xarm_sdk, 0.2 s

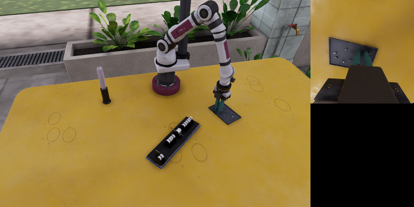R 261 228 15, 0 0 -100, -87 -49 0, 12. Camera 1053 -237 860, -73 11 -68, 18 98 -2
arm.set_servo_cartesian([260.8, 228.2, 15.1, 179.8, 0.2, -60.9])
arm.set_gripper_position(126)

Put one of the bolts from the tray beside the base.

arm.set_servo_cartesian([261.4, 227.2, 15.2, 179.8, 0.3, -60.9])
arm.set_gripper_position(94)
